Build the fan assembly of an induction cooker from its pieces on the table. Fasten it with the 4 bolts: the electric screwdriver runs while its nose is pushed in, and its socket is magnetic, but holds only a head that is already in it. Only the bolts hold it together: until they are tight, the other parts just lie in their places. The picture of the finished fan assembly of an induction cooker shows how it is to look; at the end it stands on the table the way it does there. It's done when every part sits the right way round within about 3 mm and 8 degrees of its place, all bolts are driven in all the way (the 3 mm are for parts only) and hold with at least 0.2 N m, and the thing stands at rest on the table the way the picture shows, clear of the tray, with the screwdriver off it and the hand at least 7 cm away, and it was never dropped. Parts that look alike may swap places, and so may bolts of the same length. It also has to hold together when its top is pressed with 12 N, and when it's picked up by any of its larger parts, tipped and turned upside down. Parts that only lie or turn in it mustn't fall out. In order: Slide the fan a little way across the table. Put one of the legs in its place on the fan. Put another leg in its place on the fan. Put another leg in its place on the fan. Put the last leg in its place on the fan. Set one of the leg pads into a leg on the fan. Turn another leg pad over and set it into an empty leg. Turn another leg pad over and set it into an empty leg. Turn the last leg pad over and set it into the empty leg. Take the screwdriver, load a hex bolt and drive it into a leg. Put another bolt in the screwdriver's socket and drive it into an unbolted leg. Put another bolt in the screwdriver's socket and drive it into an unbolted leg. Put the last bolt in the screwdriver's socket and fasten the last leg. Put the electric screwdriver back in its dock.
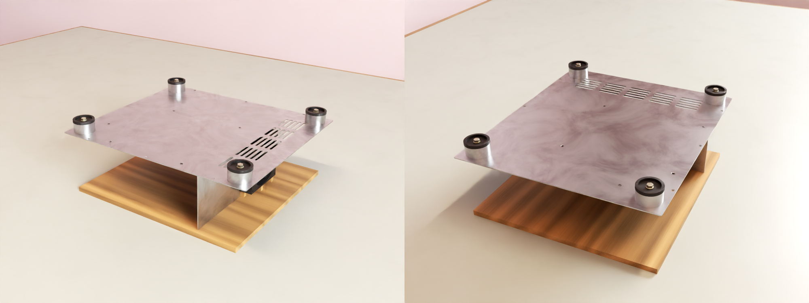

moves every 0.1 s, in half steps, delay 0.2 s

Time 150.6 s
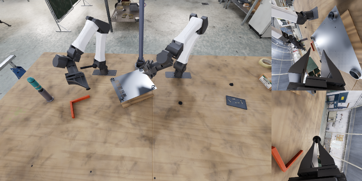C551 R429643367545537419530408475007 L503637401410544506540587470038

R598478517492466479500 L514484462521488530500
R595480520494464481500 L518486462523490528500
R589482522496464480500 L520486464521492526500
R583484525498464482500 L521482468519494526500
R579482527498462482500 L521484470517496524500
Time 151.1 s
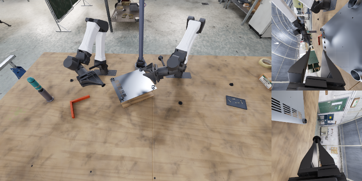C551 R452637369571521432520402490007 L506632392402520501520597489038

R577478528498462484500 L519488474514498521500
R574476528498462484500 L514490476512500517500
R570478529498462486500 L502490484509502513500
R570482529499462488500 L485490488505502510500
R568486529499464490500 L477490492503502508500
